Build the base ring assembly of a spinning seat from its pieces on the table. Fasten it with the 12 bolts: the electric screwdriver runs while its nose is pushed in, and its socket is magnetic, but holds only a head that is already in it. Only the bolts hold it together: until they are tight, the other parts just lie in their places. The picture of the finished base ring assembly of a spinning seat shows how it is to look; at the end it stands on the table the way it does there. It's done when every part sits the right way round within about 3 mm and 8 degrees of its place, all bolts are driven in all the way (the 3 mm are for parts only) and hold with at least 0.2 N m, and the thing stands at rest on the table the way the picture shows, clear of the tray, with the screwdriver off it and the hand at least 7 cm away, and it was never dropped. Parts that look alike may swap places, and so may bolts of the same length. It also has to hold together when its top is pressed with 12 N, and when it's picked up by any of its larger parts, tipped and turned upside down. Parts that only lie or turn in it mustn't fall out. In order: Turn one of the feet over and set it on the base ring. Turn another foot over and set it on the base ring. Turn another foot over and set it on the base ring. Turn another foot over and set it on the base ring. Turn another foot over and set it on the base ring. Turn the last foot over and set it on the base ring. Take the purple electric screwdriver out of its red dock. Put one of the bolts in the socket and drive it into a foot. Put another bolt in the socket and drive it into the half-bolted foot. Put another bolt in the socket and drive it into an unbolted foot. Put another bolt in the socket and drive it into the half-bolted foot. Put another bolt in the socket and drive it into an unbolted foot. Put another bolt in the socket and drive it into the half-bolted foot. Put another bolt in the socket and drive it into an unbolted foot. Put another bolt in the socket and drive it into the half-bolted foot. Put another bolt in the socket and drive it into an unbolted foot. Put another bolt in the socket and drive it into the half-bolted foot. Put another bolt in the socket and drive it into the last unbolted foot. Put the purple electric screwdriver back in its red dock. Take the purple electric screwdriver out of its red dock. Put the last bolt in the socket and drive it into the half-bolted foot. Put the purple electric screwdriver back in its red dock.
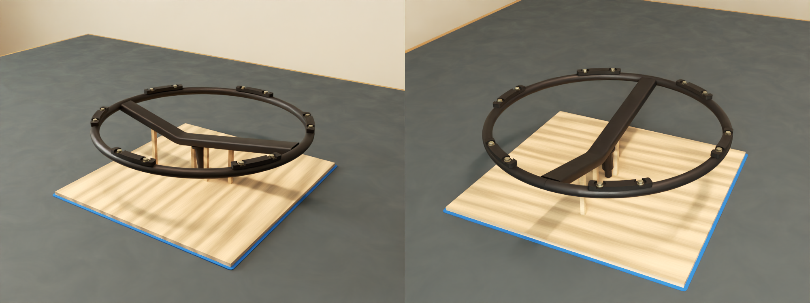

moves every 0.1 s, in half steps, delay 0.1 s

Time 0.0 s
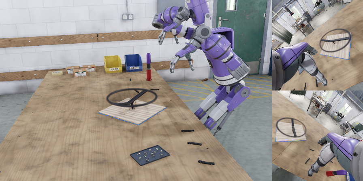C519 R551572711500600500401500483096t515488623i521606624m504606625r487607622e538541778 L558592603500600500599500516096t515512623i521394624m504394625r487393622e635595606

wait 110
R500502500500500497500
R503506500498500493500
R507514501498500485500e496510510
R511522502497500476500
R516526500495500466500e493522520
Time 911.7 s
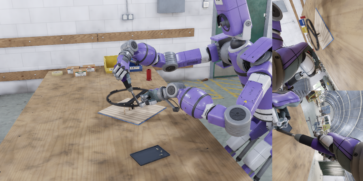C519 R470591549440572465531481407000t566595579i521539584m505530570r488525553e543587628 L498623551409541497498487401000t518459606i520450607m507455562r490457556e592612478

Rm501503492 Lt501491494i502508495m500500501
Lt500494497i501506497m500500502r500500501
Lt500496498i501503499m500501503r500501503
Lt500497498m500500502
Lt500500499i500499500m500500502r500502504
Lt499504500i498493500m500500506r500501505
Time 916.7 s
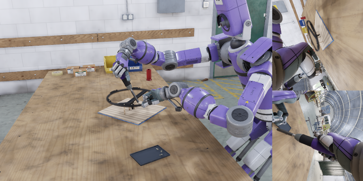C519 R468588550440572465531481407000t566595579i521539584m505530569r488525553e542584627 L502622551409541497498487401004t518467606i518439608m506457574r490460566e594612477

R485492569506510508500 L523518462521468476500i501506499
R482494588506512511500 L522522445528458468500i501506499
R478496598506516511500 L521528433530452463500t500499500
R477494599506516511500 L521530431533448462500t500498500
R474496602508516512500 L518532431535446464500t500496500i500501500
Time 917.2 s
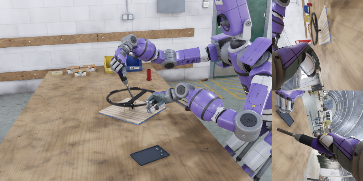C519 R463585571430568476522488403000t566595579i521539584m505530569r488525553e544586641 L509628537427565480530505405000t517462607i520449608m506457574r490460566e603617475

R473498604508514512500e517500560 L515532431532446467500t500495500
R470498607508516512500 L514532430532444467500t500499499i500502499
R473498604506516511500 L515532431532442470500t501496497i501505497m500500499r500500499
R474498599506516511500 L517532429532442472500t502491494i502509494m500500497r500500497
R475500595508516512500 L517532429530442475500t502487492i502512492m500500497
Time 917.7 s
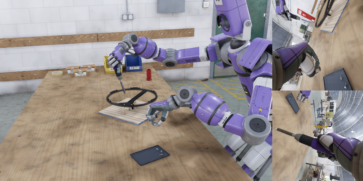C519 R456585595421561488511495401000t566595579i521539584m505530569r488525553e548587653 L514637521458587476571515431000t517460607i519449608m506457574r490460565e608620474

R474500599508516512500 L517530427528438477500m500500497r500500497
R474500602508514512500 L518530431530438478500m500500497r500500497
R474498605508516512500 L520528432528438480500m500500497
R474496605508516512500 L520528432527438481500m500500497r500499497
R473492604505516512500e514490526 L519532436523444486500m500500497r500499497
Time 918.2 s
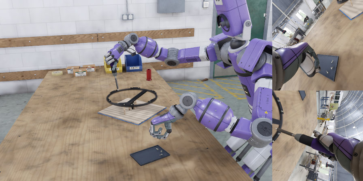C519 R448584625414550505496502400000t566595579i521539584m505530569r489525553e553587663 L520646501490599489599508487000t518459606i520450607m507457569r490460560e614624475

R470494601506516511500 L518540446518454489500m500500497
R472500592506514511500 L512544465511470491500m500500497r500499498
R478510577505512510500 L506540484r500499498
R487524548503508505500 L500524497m500499498
R494536522 Lr500499499
